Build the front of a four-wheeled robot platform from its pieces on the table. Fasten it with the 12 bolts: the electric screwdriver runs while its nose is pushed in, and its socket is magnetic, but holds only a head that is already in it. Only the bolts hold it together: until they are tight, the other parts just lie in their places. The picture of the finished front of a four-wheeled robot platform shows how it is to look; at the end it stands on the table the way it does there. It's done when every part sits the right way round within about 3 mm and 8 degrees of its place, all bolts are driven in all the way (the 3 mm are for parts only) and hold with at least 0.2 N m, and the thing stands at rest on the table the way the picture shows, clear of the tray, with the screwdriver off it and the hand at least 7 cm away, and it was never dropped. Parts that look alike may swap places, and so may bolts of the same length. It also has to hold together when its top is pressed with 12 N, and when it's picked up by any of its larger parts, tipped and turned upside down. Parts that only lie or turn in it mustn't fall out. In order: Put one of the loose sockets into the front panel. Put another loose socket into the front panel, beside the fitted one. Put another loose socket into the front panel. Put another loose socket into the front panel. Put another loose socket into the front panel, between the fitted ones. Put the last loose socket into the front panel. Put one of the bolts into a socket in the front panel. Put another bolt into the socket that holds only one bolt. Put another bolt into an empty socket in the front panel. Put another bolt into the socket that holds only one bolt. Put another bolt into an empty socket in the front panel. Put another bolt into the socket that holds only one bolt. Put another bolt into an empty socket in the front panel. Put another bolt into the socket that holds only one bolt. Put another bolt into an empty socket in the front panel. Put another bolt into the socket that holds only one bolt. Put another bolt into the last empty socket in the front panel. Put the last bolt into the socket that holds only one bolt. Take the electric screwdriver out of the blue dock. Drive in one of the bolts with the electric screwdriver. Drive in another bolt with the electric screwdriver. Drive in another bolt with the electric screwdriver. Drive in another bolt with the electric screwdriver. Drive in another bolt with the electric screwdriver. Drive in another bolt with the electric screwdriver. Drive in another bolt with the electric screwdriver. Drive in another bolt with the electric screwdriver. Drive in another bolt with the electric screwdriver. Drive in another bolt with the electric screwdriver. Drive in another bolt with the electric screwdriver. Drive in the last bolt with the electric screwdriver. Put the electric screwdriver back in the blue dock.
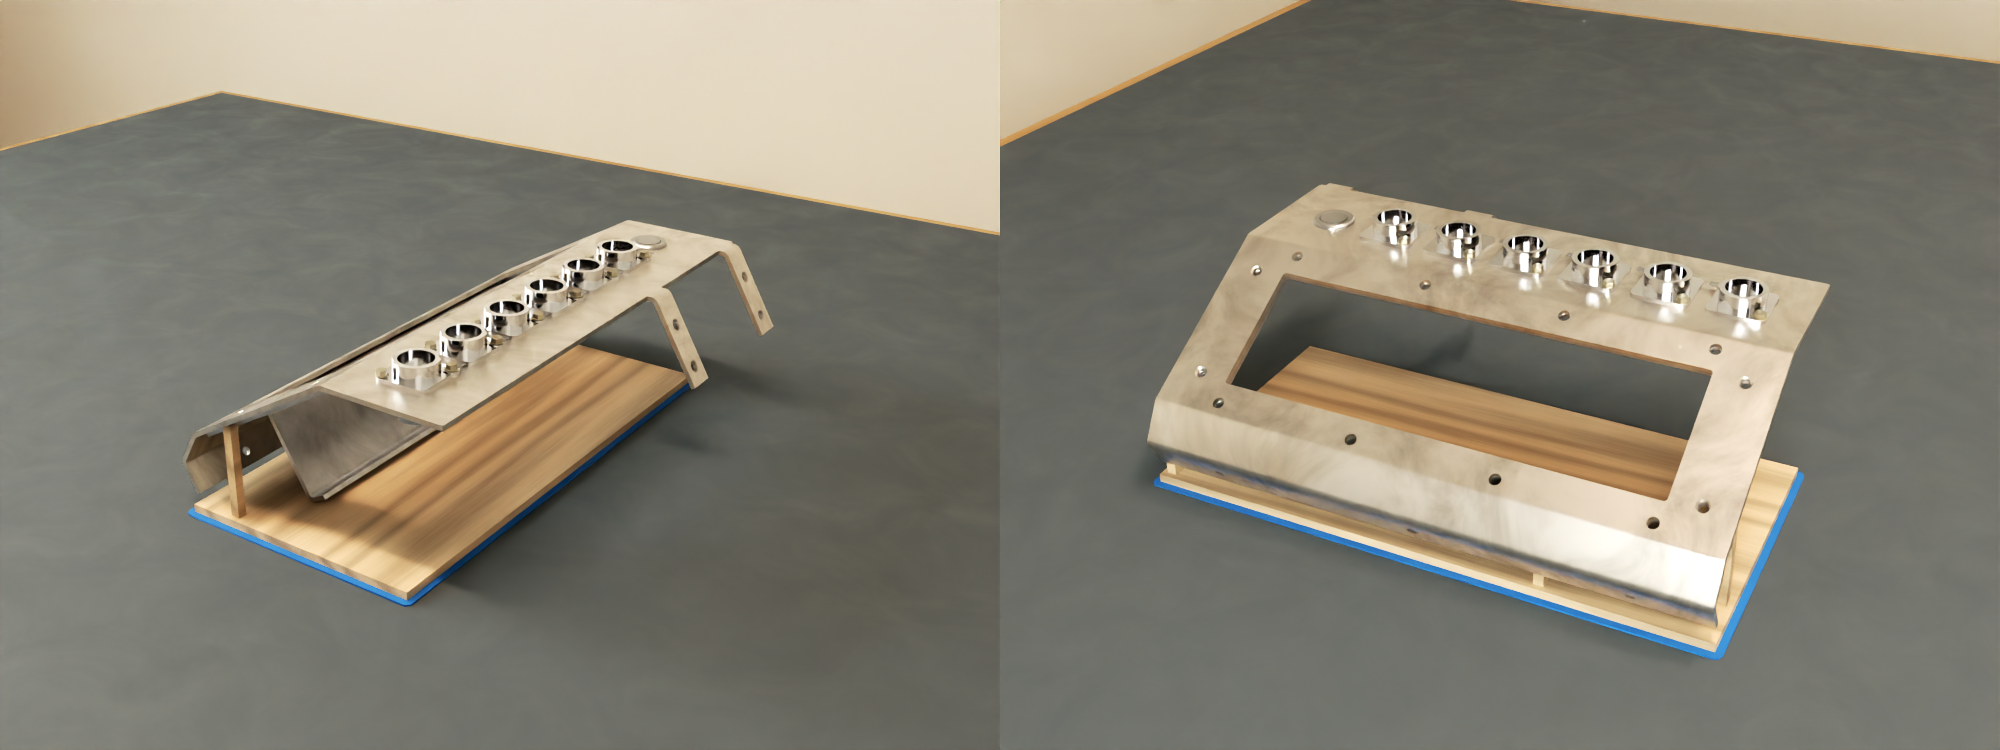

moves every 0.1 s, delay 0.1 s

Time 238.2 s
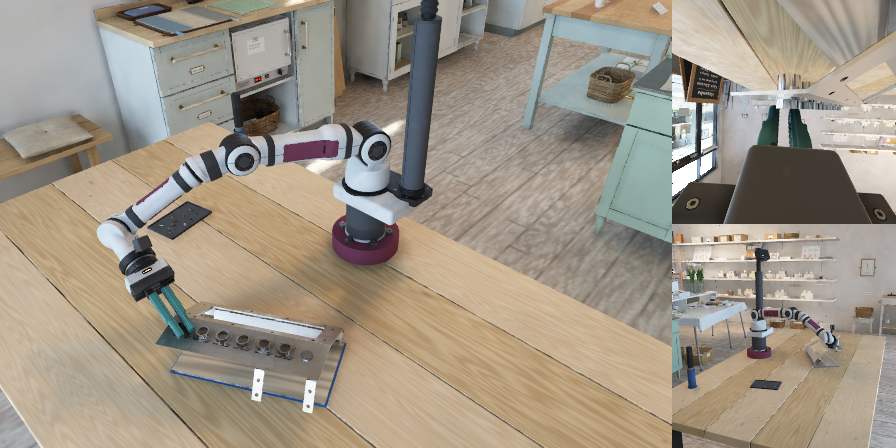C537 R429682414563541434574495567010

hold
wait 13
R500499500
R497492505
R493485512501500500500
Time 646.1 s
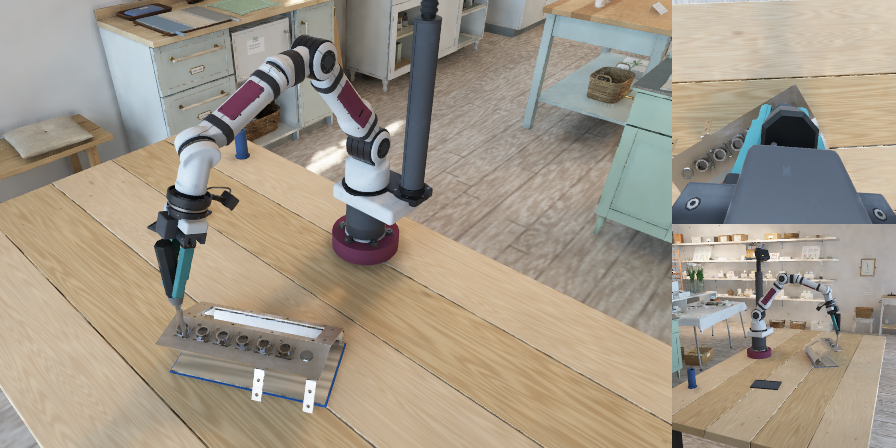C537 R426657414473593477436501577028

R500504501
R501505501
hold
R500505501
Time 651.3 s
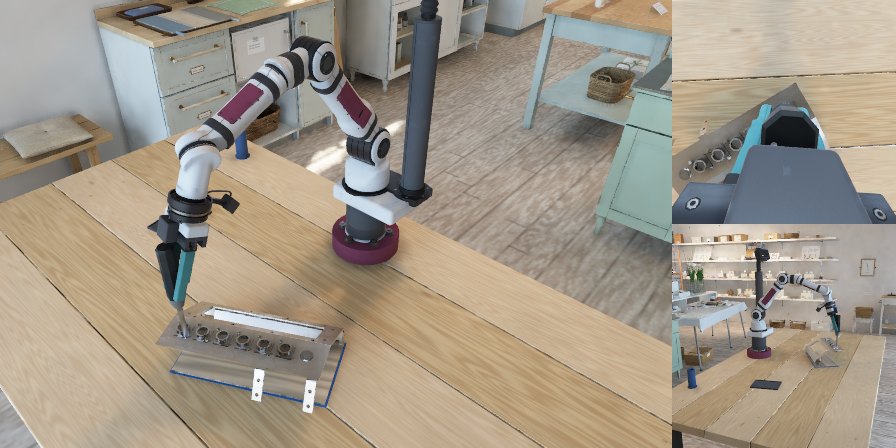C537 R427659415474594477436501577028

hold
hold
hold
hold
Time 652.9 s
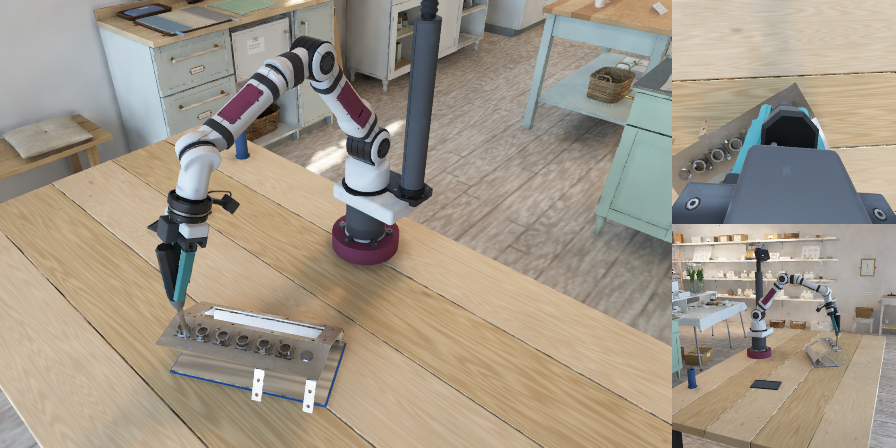C537 R427659415474594477436501577028

hold
hold
hold
hold
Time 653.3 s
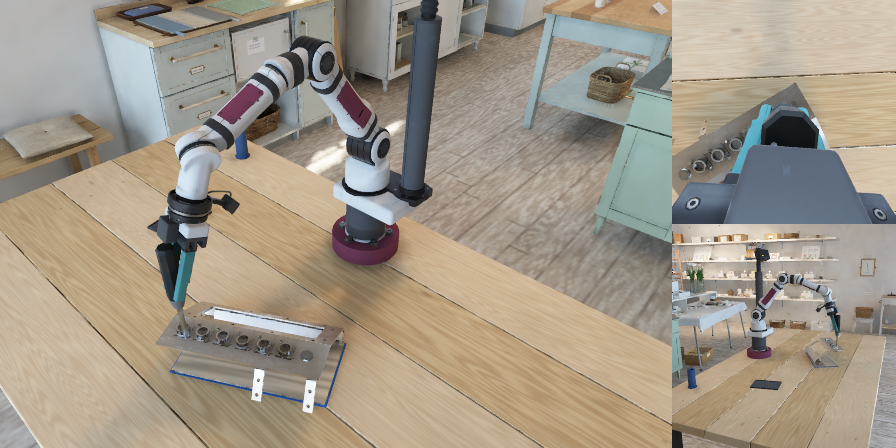C537 R427659415474594477436501577028

hold
hold
hold
hold
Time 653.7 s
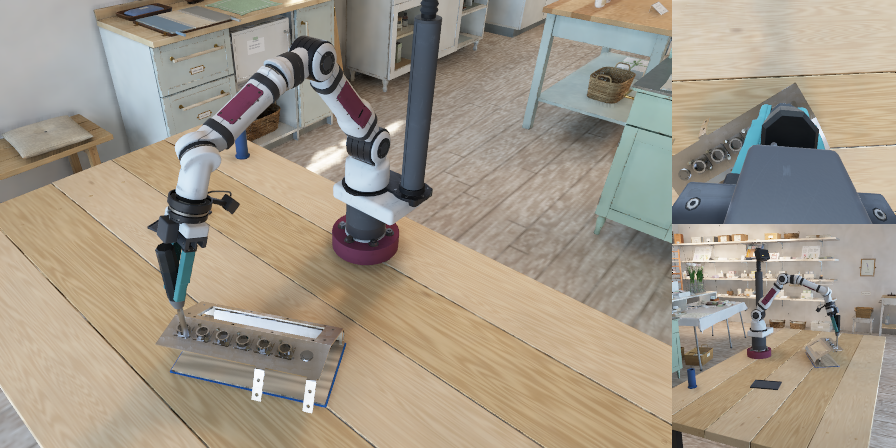C537 R427659415474594477436501577028

hold
hold
hold
hold
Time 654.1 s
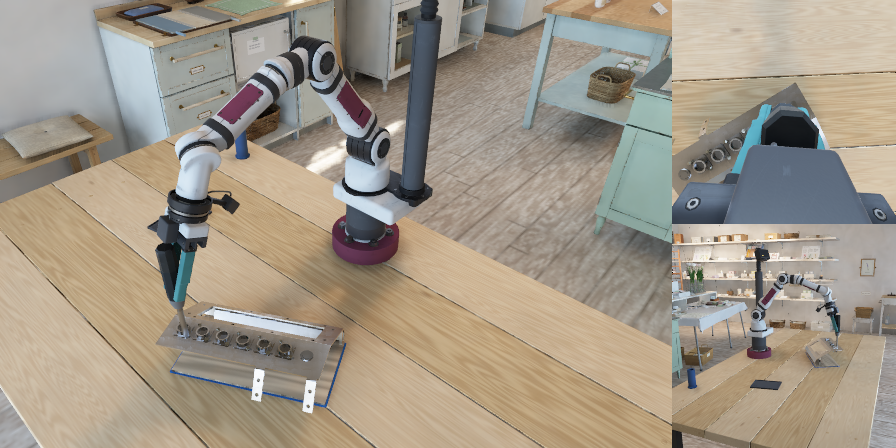C537 R427659415474594477436501577028

hold
hold
hold
hold
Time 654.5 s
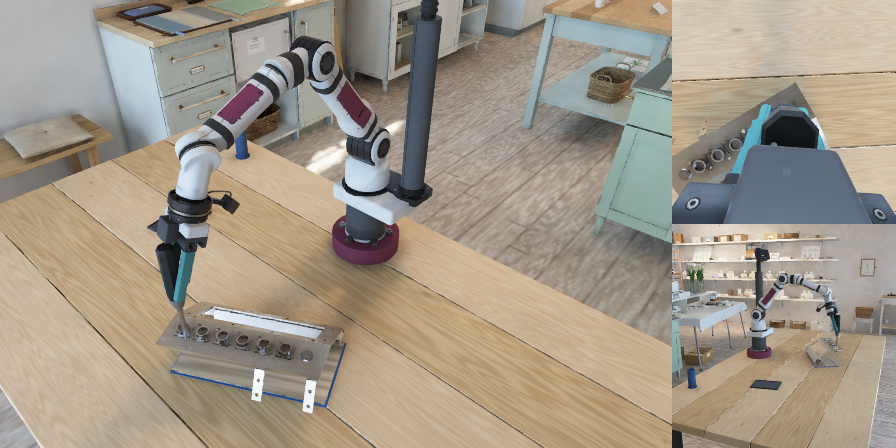C537 R427659415474594477436501577028

hold
hold
hold
hold
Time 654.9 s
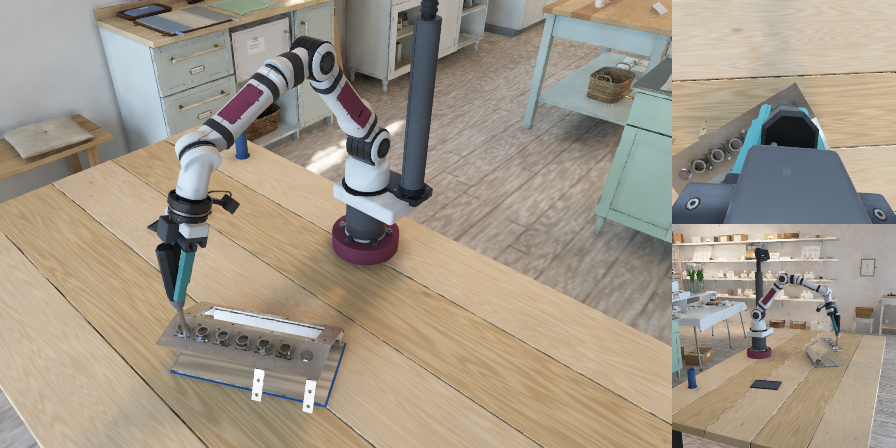C537 R427659415474594477436501577028

hold
hold
hold
hold
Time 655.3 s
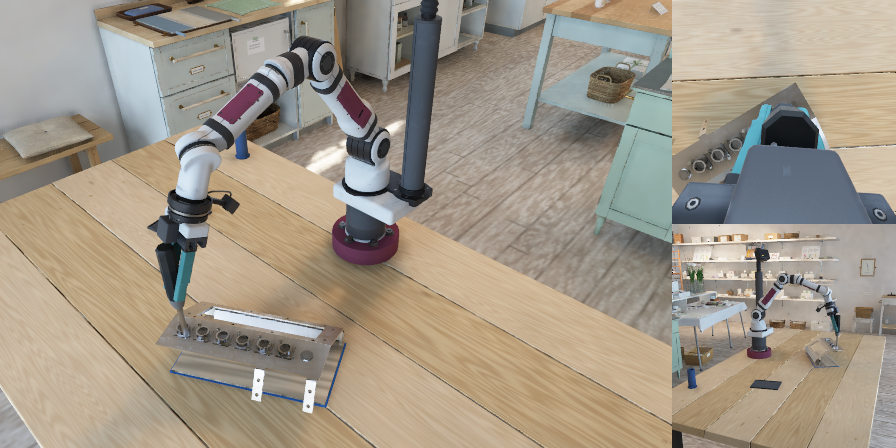C537 R427659415474594477436501577028

hold
hold
hold
hold
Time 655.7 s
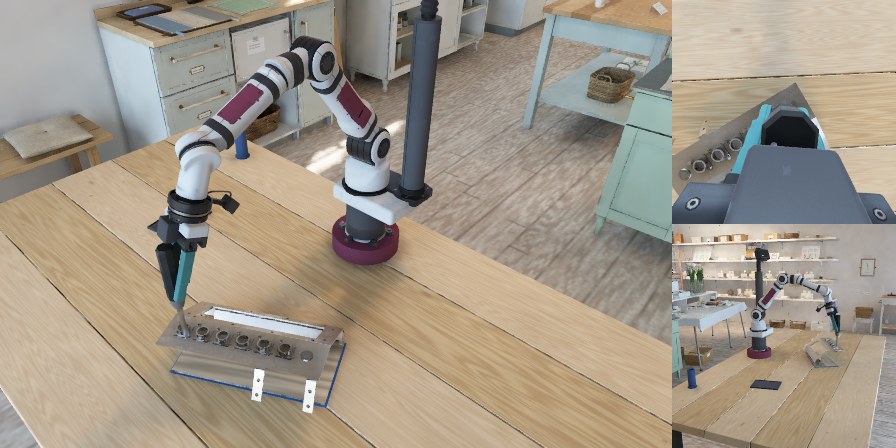C537 R427659415474594477436501577028

hold
hold
hold
hold
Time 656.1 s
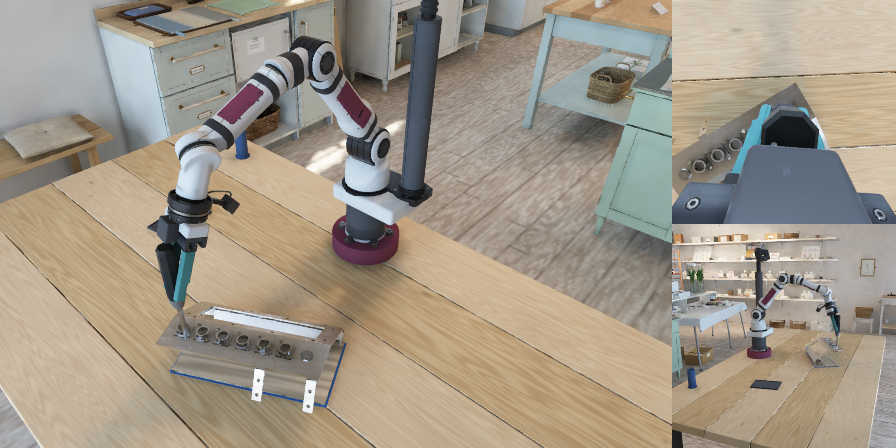C537 R427659415474594477436501577028

hold
hold
hold
hold
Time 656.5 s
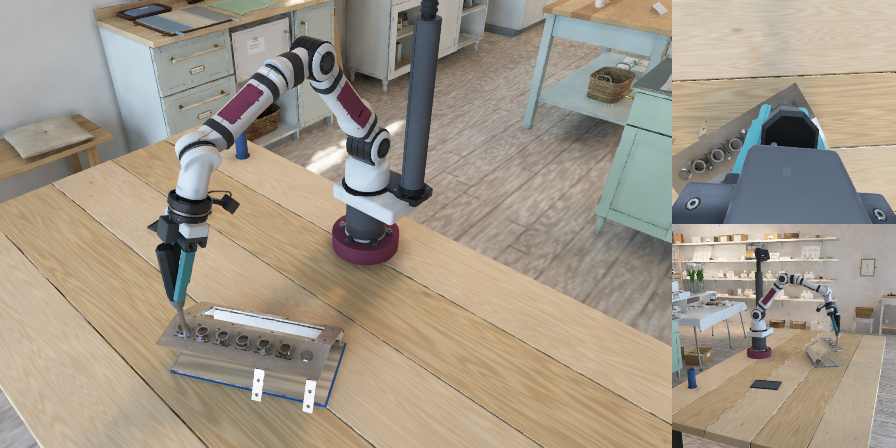C537 R427659415474594477436501577028

hold
hold
hold
hold
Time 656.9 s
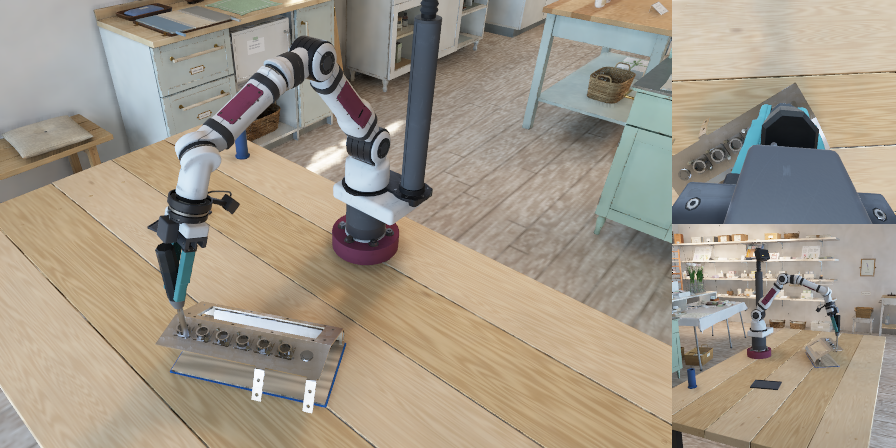C537 R427659415474594477436501577028

hold
hold
hold
hold
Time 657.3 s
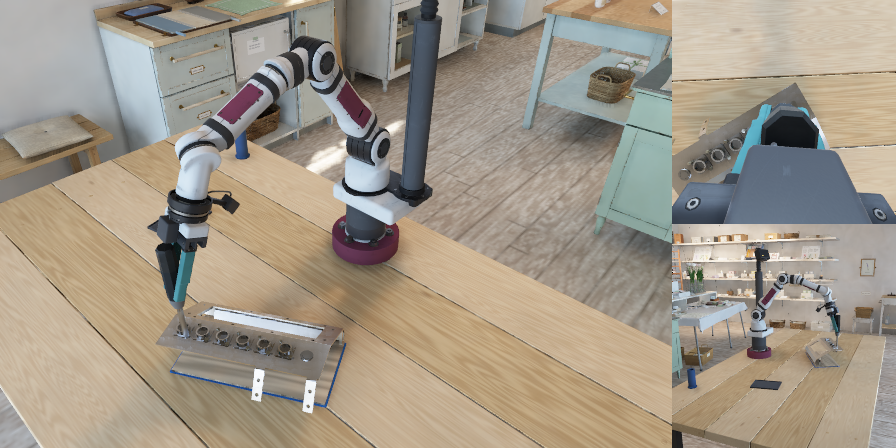C537 R427659415474594477436501577028

hold
hold
hold
hold
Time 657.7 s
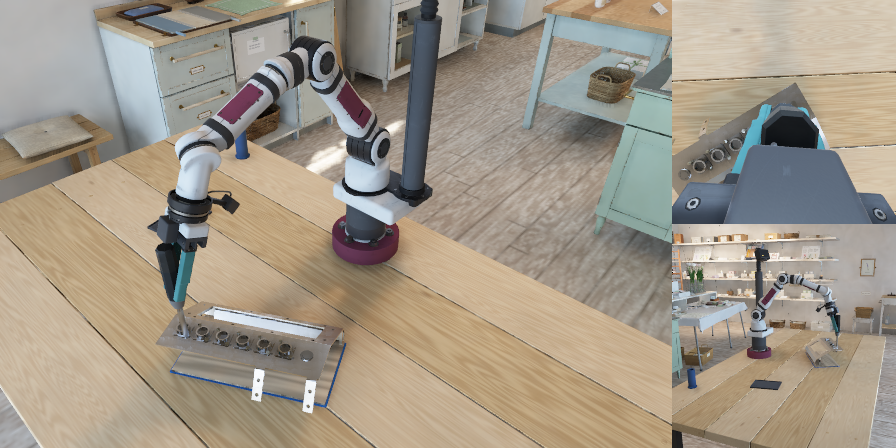C537 R427659415474594477436501577028

hold
hold
hold
hold
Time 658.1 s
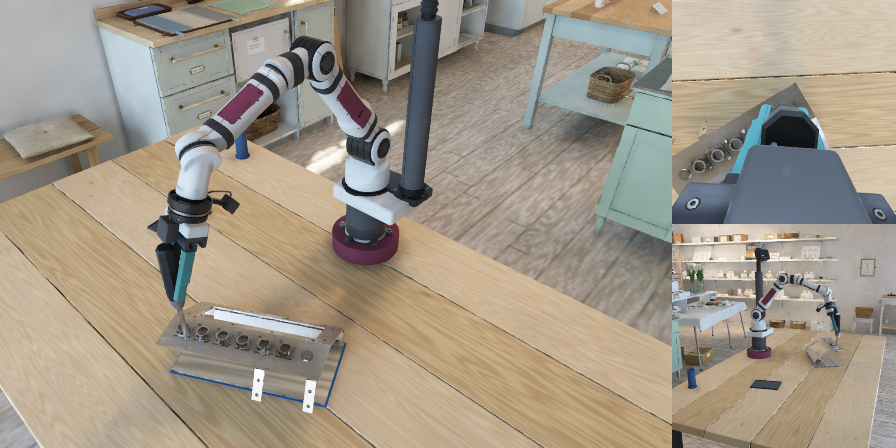C537 R427659415474594477436501577028

hold
hold
hold
hold
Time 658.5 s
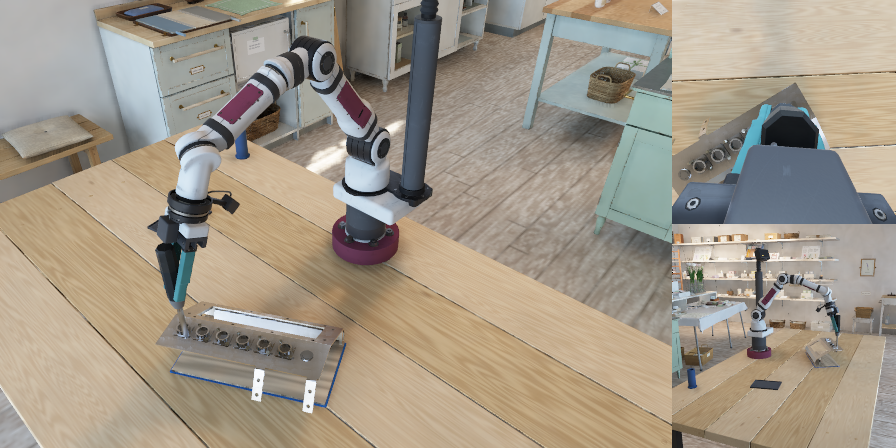C537 R427659415474594477436501577028

hold
hold
hold
hold
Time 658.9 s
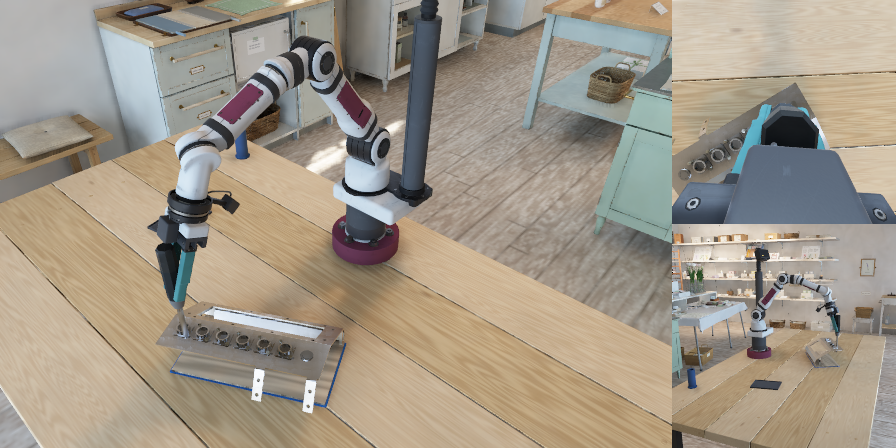C537 R427659415474594477436501577028

hold
hold
hold
hold
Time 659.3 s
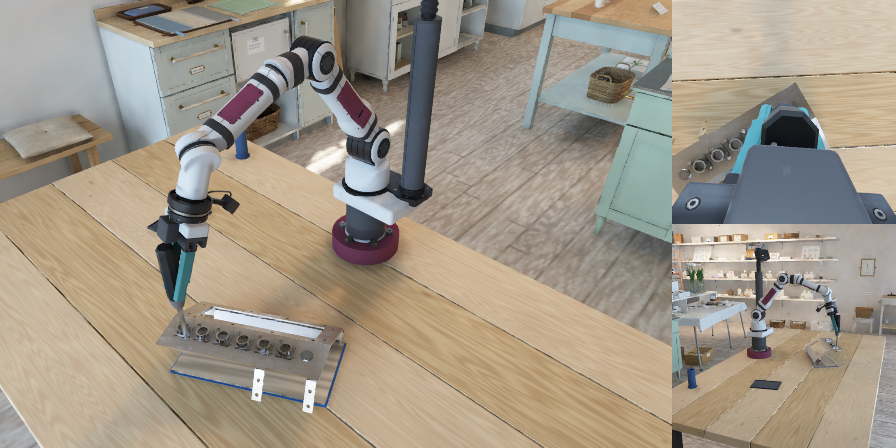C537 R427659415474594477436501577028

hold
hold
hold
hold
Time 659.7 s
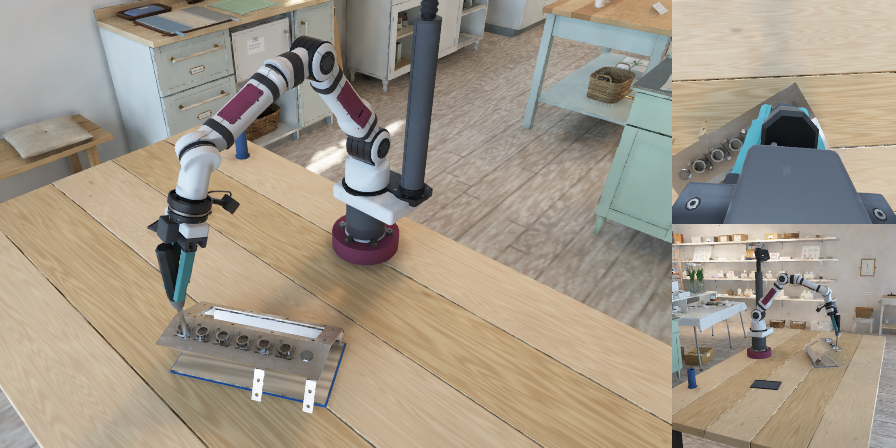C537 R427659415474594477436501577028

hold
hold
hold
hold
